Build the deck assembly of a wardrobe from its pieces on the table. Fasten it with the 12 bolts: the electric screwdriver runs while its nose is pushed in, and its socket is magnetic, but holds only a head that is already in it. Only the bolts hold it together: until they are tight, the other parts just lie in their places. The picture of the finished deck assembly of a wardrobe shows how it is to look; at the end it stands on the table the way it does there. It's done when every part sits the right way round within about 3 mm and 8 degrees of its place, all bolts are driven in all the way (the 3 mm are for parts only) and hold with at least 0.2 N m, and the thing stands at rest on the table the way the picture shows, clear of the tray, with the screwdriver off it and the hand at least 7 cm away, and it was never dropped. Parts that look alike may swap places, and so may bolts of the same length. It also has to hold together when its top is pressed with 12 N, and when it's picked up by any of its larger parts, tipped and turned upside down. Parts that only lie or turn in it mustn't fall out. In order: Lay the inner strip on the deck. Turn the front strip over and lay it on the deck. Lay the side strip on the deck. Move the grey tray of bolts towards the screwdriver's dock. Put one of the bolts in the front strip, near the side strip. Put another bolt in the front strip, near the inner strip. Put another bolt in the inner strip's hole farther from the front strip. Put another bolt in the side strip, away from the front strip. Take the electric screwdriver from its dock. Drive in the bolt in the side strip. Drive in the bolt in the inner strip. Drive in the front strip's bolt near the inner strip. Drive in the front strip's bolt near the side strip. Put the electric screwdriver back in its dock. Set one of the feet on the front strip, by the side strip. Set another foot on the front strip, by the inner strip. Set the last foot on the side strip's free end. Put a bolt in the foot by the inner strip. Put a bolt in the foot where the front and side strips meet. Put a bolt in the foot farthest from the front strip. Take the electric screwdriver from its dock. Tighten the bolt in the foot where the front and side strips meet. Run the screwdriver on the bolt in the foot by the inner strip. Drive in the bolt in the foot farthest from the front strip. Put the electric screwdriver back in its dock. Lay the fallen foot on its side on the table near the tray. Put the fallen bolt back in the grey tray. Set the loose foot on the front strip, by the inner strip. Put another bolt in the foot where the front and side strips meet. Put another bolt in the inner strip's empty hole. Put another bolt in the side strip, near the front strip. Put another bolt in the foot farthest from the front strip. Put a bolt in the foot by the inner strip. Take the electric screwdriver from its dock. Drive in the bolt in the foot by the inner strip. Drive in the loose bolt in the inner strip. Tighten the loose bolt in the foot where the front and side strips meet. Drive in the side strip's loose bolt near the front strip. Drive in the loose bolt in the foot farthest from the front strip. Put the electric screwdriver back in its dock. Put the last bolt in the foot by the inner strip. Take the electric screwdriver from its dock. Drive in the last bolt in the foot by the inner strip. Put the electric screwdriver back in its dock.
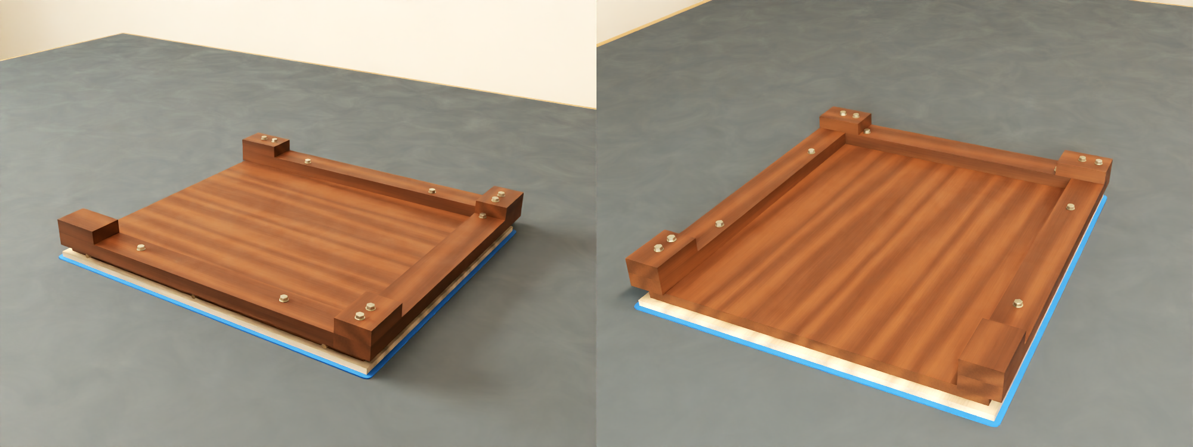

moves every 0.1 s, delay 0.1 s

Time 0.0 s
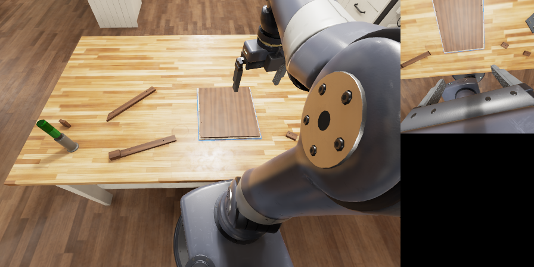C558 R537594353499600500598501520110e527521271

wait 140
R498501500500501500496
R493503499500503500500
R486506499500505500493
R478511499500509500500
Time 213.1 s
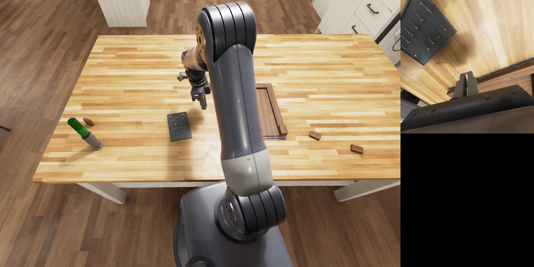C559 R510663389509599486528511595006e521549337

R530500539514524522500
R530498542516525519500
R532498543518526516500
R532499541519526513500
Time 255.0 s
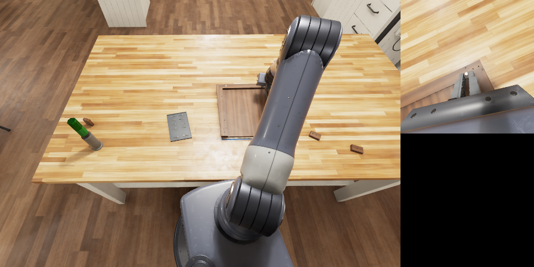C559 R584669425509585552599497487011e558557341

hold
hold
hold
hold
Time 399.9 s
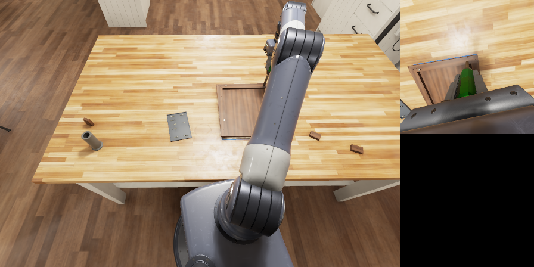C559 R584643427500600500599500516029e558567348

R500503499
hold
R500504499
hold
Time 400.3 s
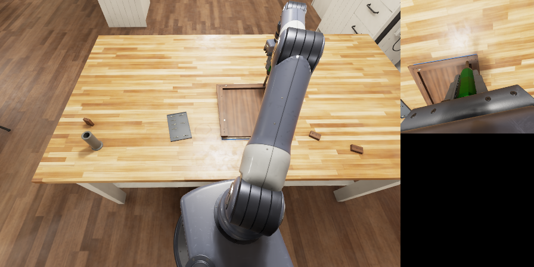C559 R584643427500600500599500516029e558567348

hold
R500504500
hold
hold
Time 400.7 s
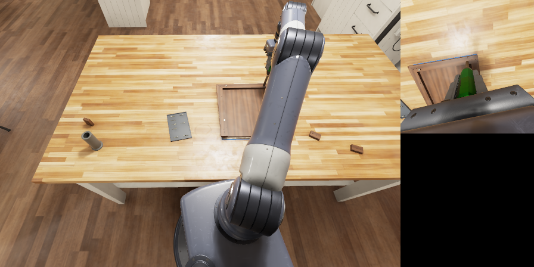C559 R584643427499600500599500516029e558567348

R500504499
hold
hold
hold
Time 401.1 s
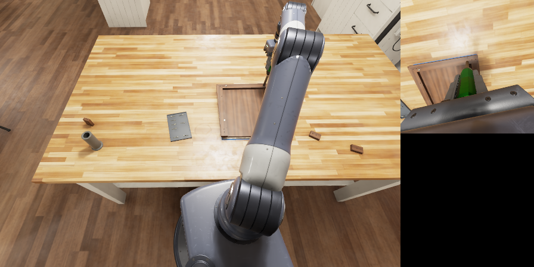C559 R584643427500600500599500516029e558567348

R500504499
hold
hold
R500504500
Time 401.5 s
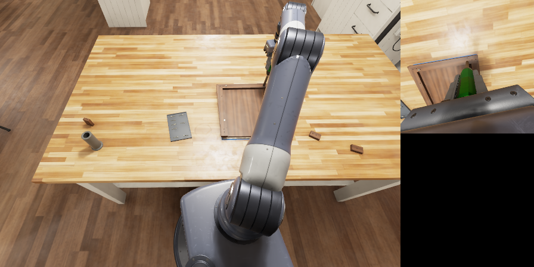C559 R584643427500600500599500516029e558567348

hold
hold
hold
hold
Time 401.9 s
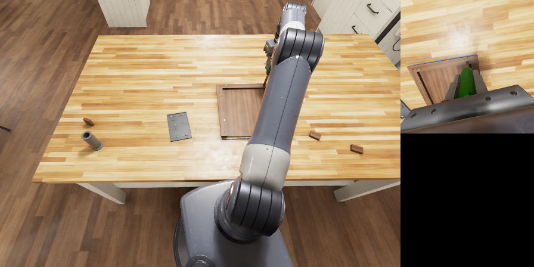C559 R584643427499600500599500516029e558567348

R500505499
hold
R500505499
hold
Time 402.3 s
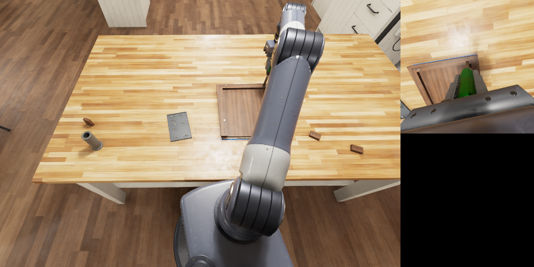C559 R584644427500600500599500516029e558567348

R500506499
hold
hold
R500506500
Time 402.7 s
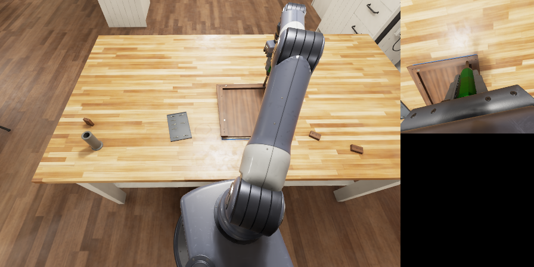C559 R584644427500600500599500516029e558567348

hold
hold
R500506499
R500507499
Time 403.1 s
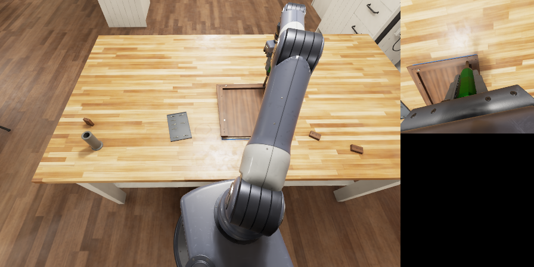C559 R584644427500600500599500516029e558567348

hold
hold
hold
hold
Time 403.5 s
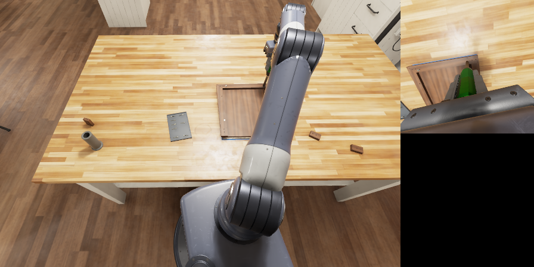C559 R584644427500600500599500516029e558567348

hold
hold
hold
hold
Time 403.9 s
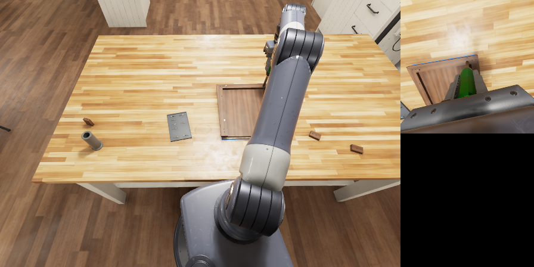C559 R584644427500600500599500516029e558567348

hold
hold
hold
hold
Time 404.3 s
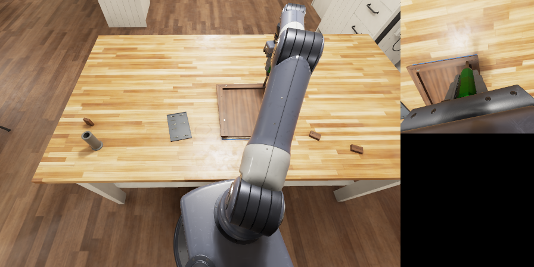C559 R584644427500600500599500516029e558567348

hold
hold
R500507499
hold
hold
R500506500
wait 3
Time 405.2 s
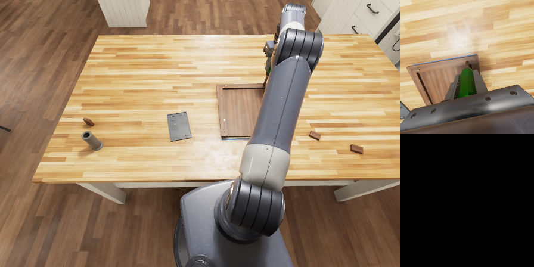C559 R584644427500600500599500516029e558568348

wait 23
R500504499
R500501499
R500497499
R498494499
R491491499
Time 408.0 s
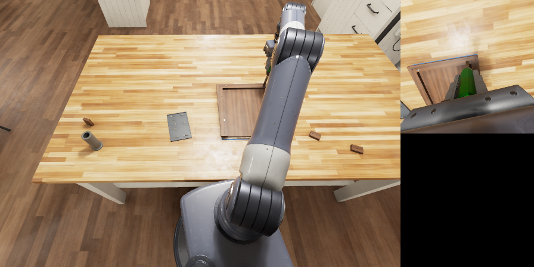C559 R584643427500600500599500516029e558567347

R480487499
R466486499
R459490498
R452491498
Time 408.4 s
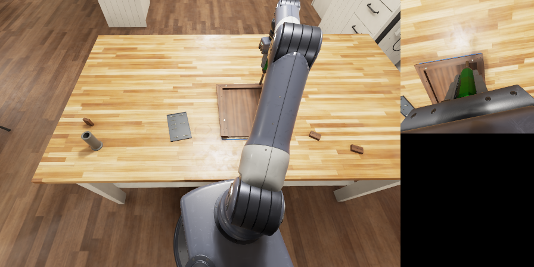C559 R575640426500600500599500516029e553563346

R447492498
R448493498
R451495497
R454498497
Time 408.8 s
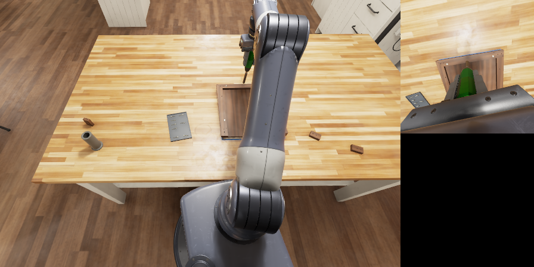C559 R551637426500600500599500516029e540556344

R462501498
R473504499
R484505500
R493504500
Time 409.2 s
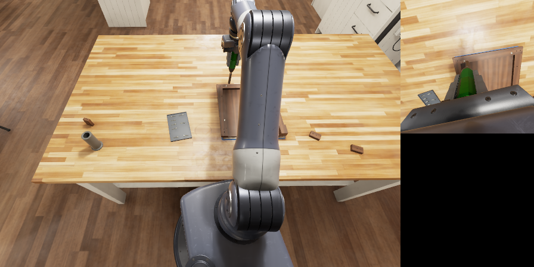C559 R537638425500600500599500516029e535555344

R499503499
hold
hold
hold
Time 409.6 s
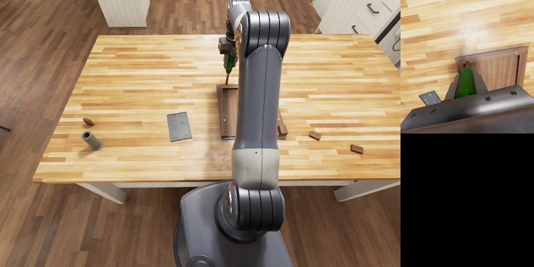C559 R535640425500600500599500516029e534556344

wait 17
R500500499
R500503499500499500500
R501505498
R501506498
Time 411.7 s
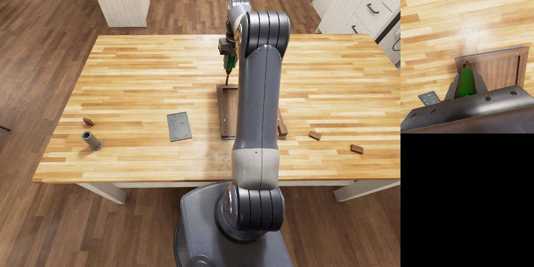C559 R535641425500600500599500516029e534556344

R500508499
R500508499
hold
hold
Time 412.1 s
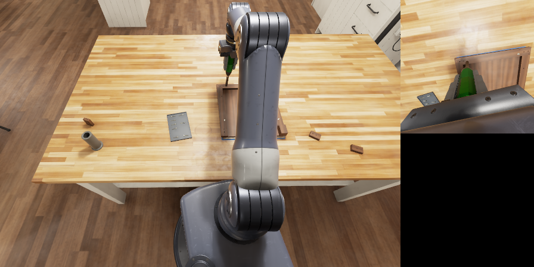C559 R535643425499600500599501516029e535557345

R500505499
R500506499
hold
hold
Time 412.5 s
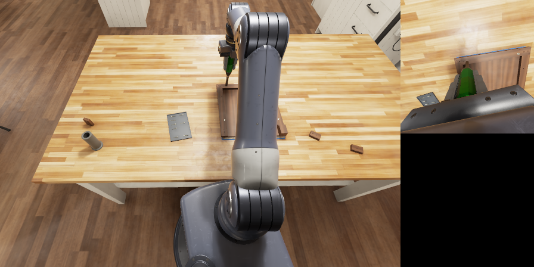C559 R535643425500600500599500516029e534557345

R501506499
hold
hold
R500506499
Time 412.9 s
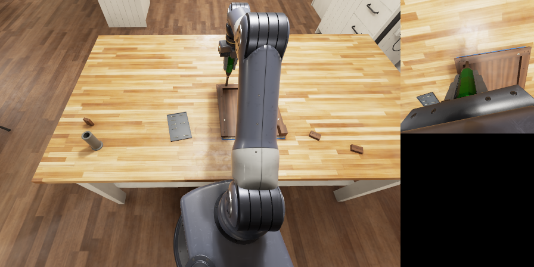C559 R535643425500600500599500516029e534557345

hold
R500507499
hold
hold
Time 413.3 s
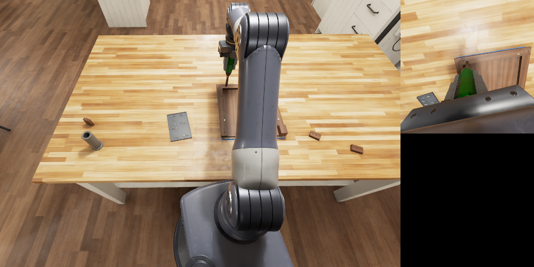C559 R535643425500600500599500516029e534557345

R501506499
hold
hold
R500506499
